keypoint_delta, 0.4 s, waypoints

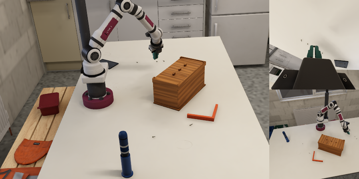R 65 882 1958, -3 84 55, -88 23 -41, 6. Camera 975, -4 49 87, 100 8 0

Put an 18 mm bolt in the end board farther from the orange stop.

R536414448540533412552530413
